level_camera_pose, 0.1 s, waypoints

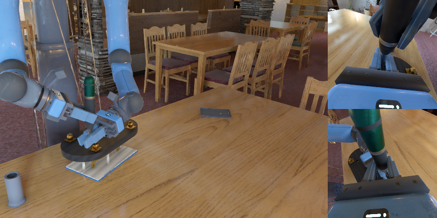R -206 357 797, 77 50 40, 46 -1 -89, 30. L -220 433 779, -56 27 -78, -82 -2 58, 14. Base. Camera 573, 1 38 92, 100 -3 0
R449589449577550540546499411030 L445608445444527422418498558014 B500500500

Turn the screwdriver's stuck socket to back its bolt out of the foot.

R448589448577548542546504412000 L445608444447529420416497555000
